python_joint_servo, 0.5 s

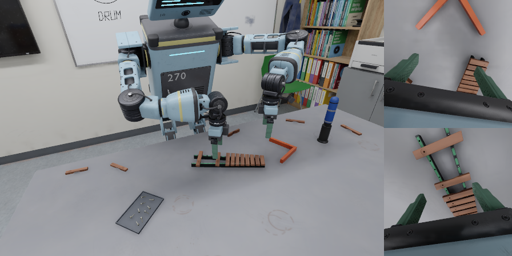R joints 90 11 -85 89 68 -89 23, 457 9 85, 2 0 -100, -81 59 -1, 92. L joints 117 50 -114 111 86 -70 121, 451 250 122, 0 -1 -100, 87 -50 0, 110. Torso joints 449. Base. Camera 1098 -285 585, -84 25 -49, 32 95 -7
right.servo_j([1.568, 0.191, -1.491, 1.556, 1.183, -1.559, 0.409])
right.gripper.move(0.092)
left.servo_j([2.041, 0.872, -1.987, 1.939, 1.504, -1.223, 2.110])
left.gripper.move(0.110)
torso.move(0.449)
base.move(0.000, 0.000, 0.000)

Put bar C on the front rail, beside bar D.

right.servo_j([1.551, 0.544, -1.436, 1.944, 1.222, -1.619, 0.618])
right.gripper.move(0.098)
left.servo_j([2.044, 0.872, -1.986, 1.940, 1.504, -1.225, 2.111])
